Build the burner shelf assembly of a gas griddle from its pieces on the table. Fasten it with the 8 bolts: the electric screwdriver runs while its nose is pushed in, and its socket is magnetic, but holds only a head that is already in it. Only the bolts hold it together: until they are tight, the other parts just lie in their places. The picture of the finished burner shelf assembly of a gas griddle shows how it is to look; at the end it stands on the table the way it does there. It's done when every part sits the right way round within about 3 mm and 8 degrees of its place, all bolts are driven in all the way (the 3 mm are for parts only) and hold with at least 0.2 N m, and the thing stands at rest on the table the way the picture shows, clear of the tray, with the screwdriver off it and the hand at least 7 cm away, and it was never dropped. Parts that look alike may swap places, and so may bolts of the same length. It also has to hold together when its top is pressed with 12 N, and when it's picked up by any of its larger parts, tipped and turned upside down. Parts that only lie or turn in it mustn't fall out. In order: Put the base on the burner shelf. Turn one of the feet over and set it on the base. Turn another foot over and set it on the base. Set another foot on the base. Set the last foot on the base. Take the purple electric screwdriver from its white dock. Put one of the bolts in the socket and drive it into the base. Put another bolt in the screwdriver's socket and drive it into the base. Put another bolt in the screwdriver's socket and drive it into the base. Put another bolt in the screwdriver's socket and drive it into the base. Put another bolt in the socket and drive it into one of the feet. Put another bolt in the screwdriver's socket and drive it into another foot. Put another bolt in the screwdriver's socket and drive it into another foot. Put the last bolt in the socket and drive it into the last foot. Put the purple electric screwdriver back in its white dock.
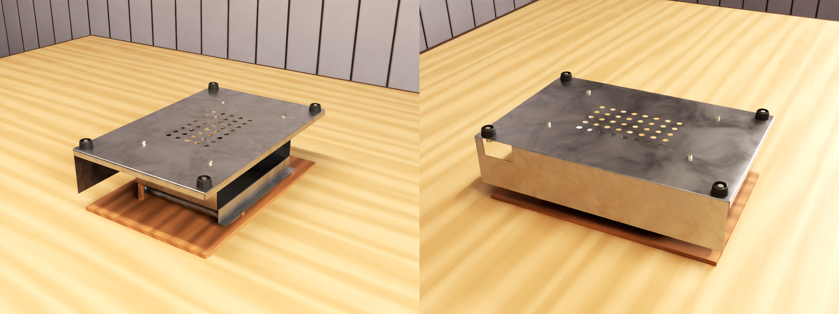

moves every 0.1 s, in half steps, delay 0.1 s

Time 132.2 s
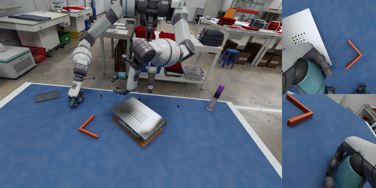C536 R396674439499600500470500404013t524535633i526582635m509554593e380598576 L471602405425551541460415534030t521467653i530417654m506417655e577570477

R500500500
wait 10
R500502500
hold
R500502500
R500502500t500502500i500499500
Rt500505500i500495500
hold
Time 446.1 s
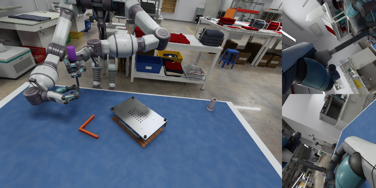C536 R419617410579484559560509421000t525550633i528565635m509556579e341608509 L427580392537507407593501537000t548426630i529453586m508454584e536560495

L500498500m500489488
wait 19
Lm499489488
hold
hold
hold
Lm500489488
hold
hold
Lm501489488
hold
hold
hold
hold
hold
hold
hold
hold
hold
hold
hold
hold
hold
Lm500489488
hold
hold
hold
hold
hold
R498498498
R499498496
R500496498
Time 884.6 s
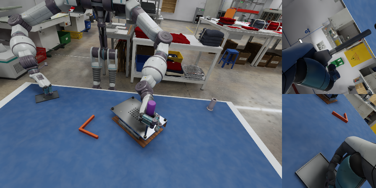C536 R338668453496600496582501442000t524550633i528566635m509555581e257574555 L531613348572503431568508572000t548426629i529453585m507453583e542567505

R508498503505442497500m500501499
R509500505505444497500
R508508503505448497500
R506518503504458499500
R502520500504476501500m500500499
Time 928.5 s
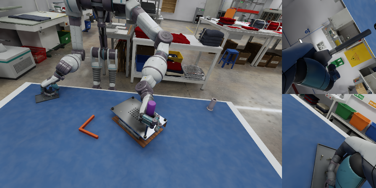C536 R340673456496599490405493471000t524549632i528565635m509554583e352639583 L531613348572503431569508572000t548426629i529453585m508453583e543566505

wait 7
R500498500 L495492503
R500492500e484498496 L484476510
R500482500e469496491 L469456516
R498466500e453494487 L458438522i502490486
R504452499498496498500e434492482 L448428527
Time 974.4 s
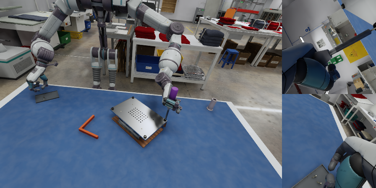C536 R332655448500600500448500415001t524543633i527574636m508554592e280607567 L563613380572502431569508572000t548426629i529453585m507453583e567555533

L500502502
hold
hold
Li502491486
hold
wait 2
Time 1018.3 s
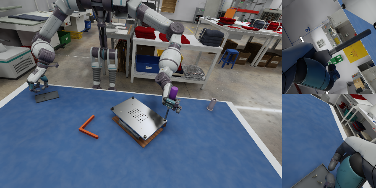C536 R331658448497600500449498414001t524543633i527574636m508554592e281608567 L563613380572502431569508572000t548426629i529453585m508453583e568554533

R504570503498496514500
R504558503499498510500
R500538502e506506503
R500524500
R498514500
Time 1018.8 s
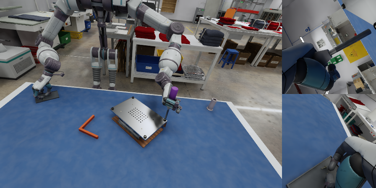C536 R332672449488599499451493413001t524543633i527574636m508554592e285612568 L563613380572502431569508572000t548426629i529453585m508453583e568554533

hold
hold
hold
hold
Ri500499500
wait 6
Lm500490488
hold
Ri500500499
hold
Ri500501500
R500502500
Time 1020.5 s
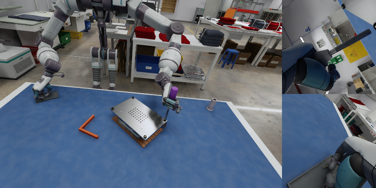C536 R332673449488599499451493413000t524543633i527573635m508554592e285612568 L562613380572502431569508572000t548426629i529453585m507453583e568555533

Ri500500501 Li501490486m501490489
Rt500503500i500497500
R500504500t500505500i500495500
Lm500490489
R500502502t500504501i501496501
Rt500503500i501496501
Rt499503500
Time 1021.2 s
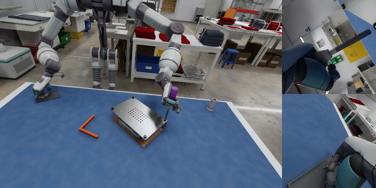C536 R332673448489599499451493413000t524547633i527569635m508554593e285612568 L563613380572502431569508572000t548426629i529453585m508453583e568555533

Rt500501499i500499500
Rt501504498i500497498m500500497
Rt501504498i500496498m500499496 Li502490486
Rm500500496
Rm500500496
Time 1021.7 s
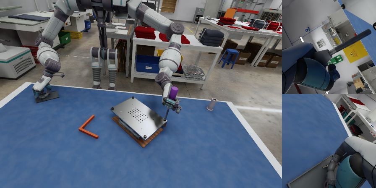C536 R332673449489599499451493413000t524550633i528566635m508554590e285612568 L563613380572502431569508572000t548426629i529453585m508453583e568555533

Rm500500496e559550541
Rm500500496
R501504506500500500500m500500496
R498500500t500502499i500498500m500500496
R498494500i500498499m500501498
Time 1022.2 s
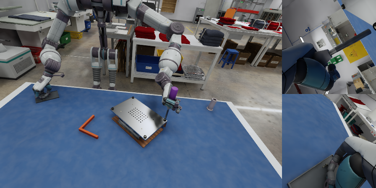C536 R332673449489599499451493413000t524550633i528566635m508554584e293618573 L563613380572502431569508572000t548426629i529453585m508453583e568555533

R498484500
R498474502502508498500t500503498
R498472502503518496500t500504498i500497498m500501499
R496482501505536493500m500501498
R493494503505550491500i501496498 Lm500490490
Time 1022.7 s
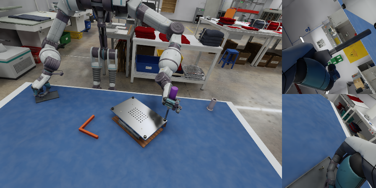C536 R331669449490600500446495416000t524550633i528566635m508555581e294619572 L562613380572502431569508572000t548426629i529453585m508453583e568554533

R493500505503558492500
R493500505501560496500m500500499e566530475
R493498505498560500500
R493498505496560501500
R495502509496560501500
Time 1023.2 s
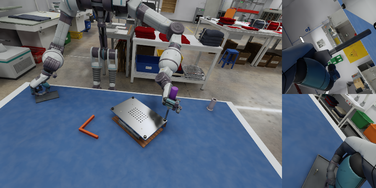C536 R330667450498600503412500452000t524550633i528565635m509556579e310627567 L563613380572502431569508572000t548426629i529453585m508453583e568554533

R495504507498560502500
R495510505498556502500e561516470
R495516505498548502500
R495520503500528502500
R500518500500510500500
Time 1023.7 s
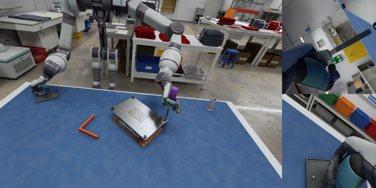C536 R328670452500600500400500500000t524550633i528565635m509556579e327632562 L563613380572502431569508572000t548426629i529453585m508453583e568555533

R500518500
R500514502
R500508502500500502500
hold
hold
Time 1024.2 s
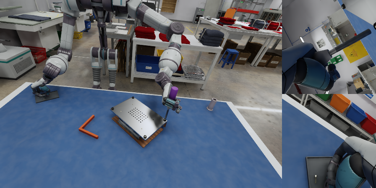C536 R328673452500600500400500505000t524550633i528565635m509556579e329633562 L562613380572502431569508572000t548426629i529453585m508453583e568555533

Lm501490489
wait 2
Rt500503499i500498499 Lm500490489
Rt500501500i500499500
Rt500499500i500501500
hold
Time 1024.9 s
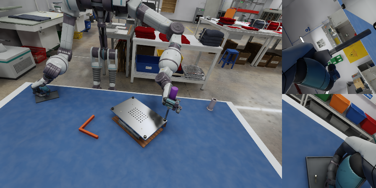C536 R328673452499600500400499505000t524550633i528565635m509556579e329633562 L563613380572502431569508572000t548426629i529453585m508453583e568555533

Rt500498500i500502500
R498500500t500498500
Rt500495500i499505500
Rt500494500i499508501m500499505
Ri498508501m500500507
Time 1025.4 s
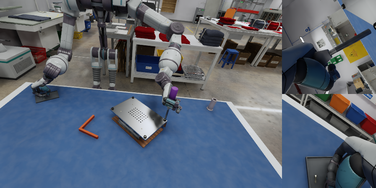C536 R328673452499600500400499505000t524547633i528568634m509556579e329633562 L562613380572502431569508572000t548426629i529453585m508453583e568555533

R500500500i499506501m500500507
Rt501500500i499504501m500500507
Rm500500503
Rt500501500m500500503
Ri500501501m500500503
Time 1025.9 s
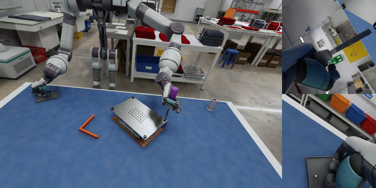C536 R328673452499600500400499505002t524543633i527575635m509555589e329633562 L563613380572502431569508572000t548426629i529453585m508453583e568555533

Ri500500501
hold
Rm500499501
Ri499499501
Rm500500501
Ri500499501
Lm500490489
Ri500499501
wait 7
Ri499500500
hold
R502496500
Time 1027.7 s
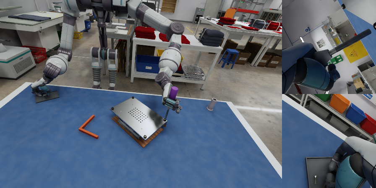C536 R328673452499600500400499505000t524544633i527573636m509555593e329633562 L563613380572502431569508572000t548426629i529453585m508453583e568555533

R502488500
R500472498500494500500i500500499
R500456498500484500500
R500460500500468500500e454488513
R500480502500454498500
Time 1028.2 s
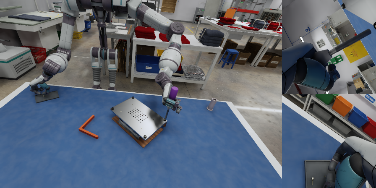C536 R329668452499600500400499500000t524544633i527573635m509555593e327632562 L563613380572502431569508572000t548426629i529453585m508453583e568555533

R498492502500444498500
R498494500500440498500e422476539
R498492500500440500500
R498494502498440498500
R500494502498440498500
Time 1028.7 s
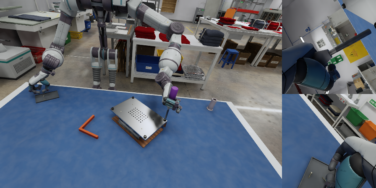C536 R328664452498600501414499449000t524544633i527573635m509555593e309627570 L563613380572502431569508572000t548426629i529453585m508453583e568554533

R500492500498440498500e417458530
R500492500498440498500
R498494500501440496500
R498494500501442496500
R498492500499442496500e421436513
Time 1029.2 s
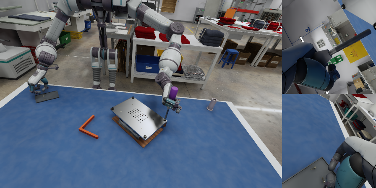C536 R328662451498600501453500412000t524544633i527573635m509555593e288616576 L562613380572502431569508572000t548426629i529453585m508453583e568555533

R500492500499440496500
R498492500498440498500
R498494500501440496500
R498492500501440496500
R498490498499440496500
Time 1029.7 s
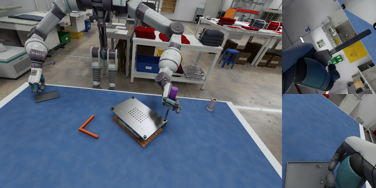C536 R329661452498600500499500400000t524544633i527573635m509555593e270600577 L562613380572502431569508572000t548426629i529453585m508453583e568555533

R498494500501440496500
R498492498501442496500
R497492495501442496500
R498492498500440498500
R498492498500440498500
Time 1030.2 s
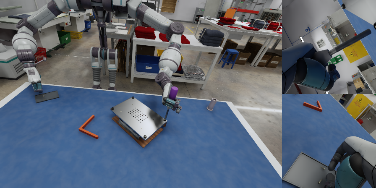C536 R328659451499600500555501416000t524544633i527573635m509555593e258583569 L562613380572502431569508572000t548426629i529453585m508453583e568555533

R498490498501440496500
R498492498503442496500
R499492496502442498500
R501492496502440498500
R501492496502442498500
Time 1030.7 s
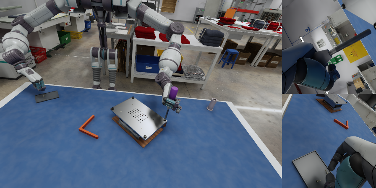C536 R328657451499600499590500456000t524544633i527573635m509555593e258578560 L562613380572502431569508572000t548426629i529453585m508453583e568555533

R501492496502448498500
R501494496502458500500
R499496496500468500500
R500498498500480500500
R500500500502492500500
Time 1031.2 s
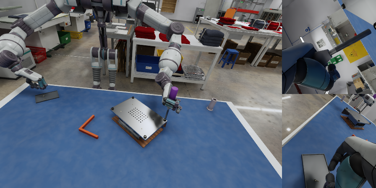C536 R328655450500600499600500493000t524544633i527573635m509555593e262580550 L563613380572502431569508572000t548426629i529453585m508453583e568555533

R500498500502498500500
Li501490486
hold
hold
hold
R500500500
hold
hold
Li502490486
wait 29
Lm501490488
hold
hold
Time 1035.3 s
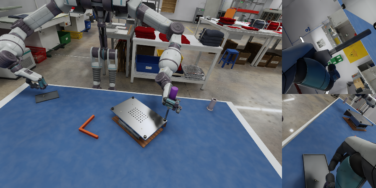C536 R328655450500600500600500495000t524544633i527573635m509555593e263581549 L562613380572502431569508572000t548426629i529453585m508453583e568555533

hold
Lm500490489
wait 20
Lm500490490
hold
hold
hold
hold
hold
hold
R500510500502500498500
R500526500505500497500
R500548500509500495500
R502564500511500492500
R502568498509498491500 Lm500490489
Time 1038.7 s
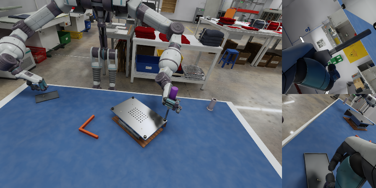C536 R329660450502600503600498495000t524544633i527573635m509555593e266584548 L562613380572502431569508572000t548426629i529453585m508453583e568555533

R500556500507500495500
R500536500
R500520500
R500512502
hold
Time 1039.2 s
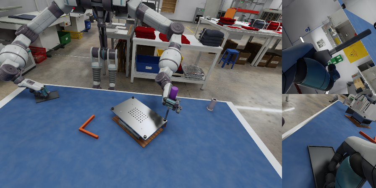C536 R329672450507599509600494495000t524544633i527573635m509555593e272590545 L562613380572502431569508572000t548426629i529453585m508453583e568554533

hold
Ri500500501
hold
R500500500t501499501
hold
hold
Rt500499501
hold
hold
hold
Rt500498501
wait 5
Rt500500501i500498500
Rt500504500i501495499
Rt500505500i501494500
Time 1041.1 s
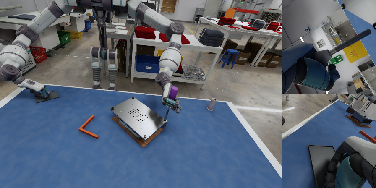C536 R329673450506599509600494495000t524543633i527573636m509555593e272590545 L563613380572502431569508572000t548426629i529453585m508453583e568555533

Ri501495500
Rt500503500i500496500
Rt500503500
Rt500501500i500499500
Rt500501499i500497499m500500499
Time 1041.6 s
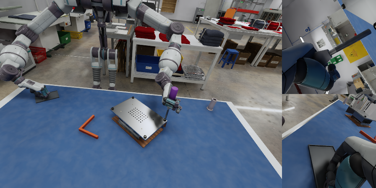C536 R329673450506599509600494495000t524549633i528566636m509555593e272590545 L562613380572502431569508572000t548426629i529453585m508453583e568555533

Rt500503498i501495498m500499496
Ri501495497 Lm501490489
Ri501497498m500500496
Rm500500496e520530513
Rm500500496 Lm500490489
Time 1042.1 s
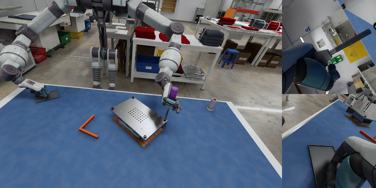C536 R329673450506599509600494495000t524549633i528565635m509554589e272590545 L563613380572502431569508572000t548426629i529453585m508453583e568555533

Rm500500496
hold
Rt501503499m500501498
hold
hold
hold
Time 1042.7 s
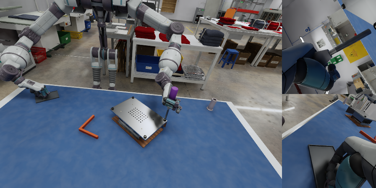C536 R329673450506599509600494495000t524549633i528565635m509555583e274594546 L562613380572502431569508572000t548426629i529453585m508453583e568554533

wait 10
Ri500497499
hold
hold
hold
hold
Lm500490489
hold
hold
hold
hold
hold
Rt502503498
hold
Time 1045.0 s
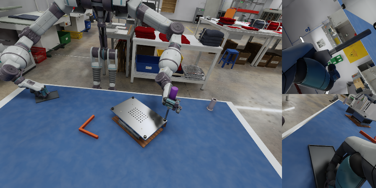C536 R329673450506599509600494495000t524549633i528565636m509555583e274594546 L562613380572502431569508572000t548426629i529453585m508453583e567555533

hold
L496494501
R500494500 L483480504
R500488502 L467462505
R498478500 L452446507e510474501
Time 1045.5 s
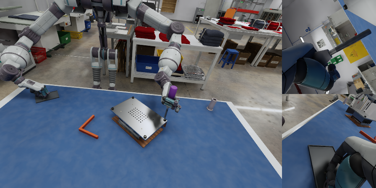C536 R329673450506599509600494495000t525549633i528564635m509555583e274594546 L560611381572502431569508572000t548426629i529453585m508453583e568554533

R500468500 L440434509
R509448495502504500500 L432426510
R522434489506508499500 L428420510
R537434481514514500500 L428422510
R552442475518520501500 L428424512
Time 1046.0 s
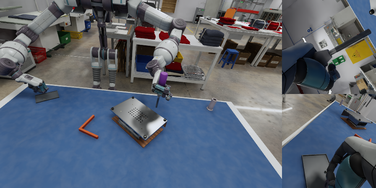C536 R332660449507599511599494491000t525549633i528564635m509555583e272591546 L544593383572502431569508572000t548426629i529453585m508453583e570548534

R561444470520522501500 L430424510e500478488
R563444469520524499500 L428422510
R561448468521524497500 L419430513
R559450470521524497500 L407446513500502502500
R559452468521524493500 L399464512500506502500e483502467
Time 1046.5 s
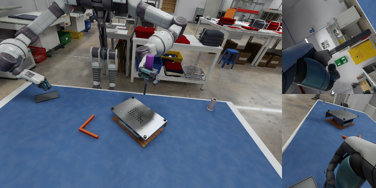C536 R348646442511595528595498470000t525549633i528564635m509555583e277590536 L524574386572502431569508572000t548426629i529453585m508453583e570544531

R561454466523524491500 L397480511500508500500
R561460466526524488500 L397492513500508500500
R561460468526524486500e533504464 L395498513502508502500
R561462466527526484500 L395496513502508502500
R561462466527526482500 L395492513500508502500e466514455
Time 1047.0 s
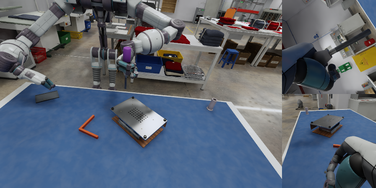C536 R365634434527585545586499449000t525549633i528564635m509555583e286591525 L497571388567502426574509567000t548426629i529453585m508453583e564547522

R563466467527526480500 L395498515502508500500
R563470467526526477500 L395498515502510500500
R568470465526526475500 L395494513500510502500e458520455
R569476468526526473500 L395496513500510502500
R569478468524526471500 L395496513502508502500
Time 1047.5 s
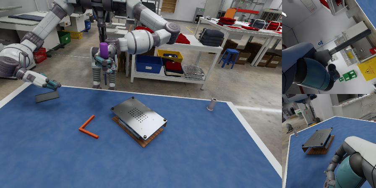C536 R383625425553564555572499431000t525549633i528564635m509555583e296595519 L469570391561501421579509561000t548426629i529453585m508453583e554552511

R567482467524526471500 L395498515502508502500e446520452
R569486470525526469500 L401502514502506500500
R571490470523526467500e551538507 L411508511500506500500
R573496472521526465500 L426518509
R571496470520524462500 L440520509
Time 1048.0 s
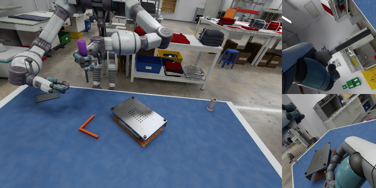C536 R402620417579534551555500416000t525549633i528564635m509555583e309603518 L443571394556501417582509556000t548426629i529453585m508453583e540559499

R567500473517524464500 L452516507e463514476
R560502476515522470500 L461516506
R547502483514518476500t500503499 L469512506
R534500487509512481500 L475510506
R517500494503508490500
